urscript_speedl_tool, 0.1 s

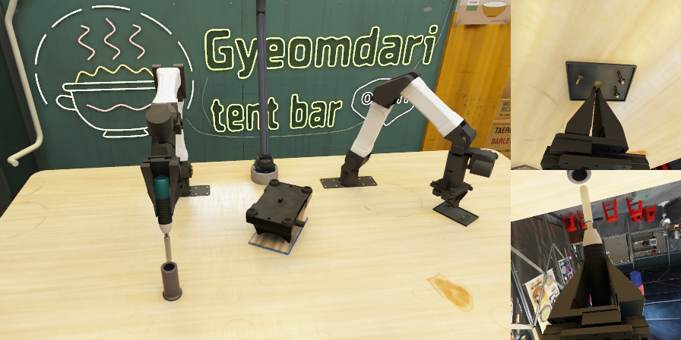R -203 531 745, 11 39 -91, 99 0 12, 32. L 644 730 1067, 3 100 -4, 49 -4 -87, 3. Camera 761, 0 49 87, 100 -1 0

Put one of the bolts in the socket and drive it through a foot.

speedl(in_tool([0.000, 0.000, 0.000, 0.00, 0.00, 0.00]), a=5) # right
rq_move(182) # right
speedl(in_tool([-0.001, -0.004, -0.004, 0.00, 0.00, 0.00]), a=5) # left
rq_move(255) # left
